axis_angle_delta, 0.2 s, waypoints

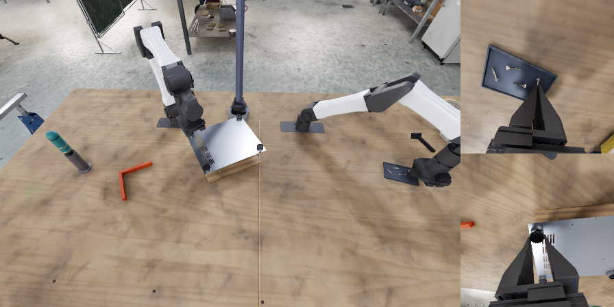R 219 -185 111, 7 6 -100, -59 81 0, 26. L 303 677 15, -1 1 -100, 1 100 1, 2. Camera 806 51 719, -62 -8 -78, -8 100 -4

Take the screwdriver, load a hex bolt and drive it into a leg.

right position: 0.0 0.0 -0.2; rotation: -0.54 0.80 -0.26 0.1; gripper: 4.1
left position: 0.0 0.0 0.0; gripper: 0.0
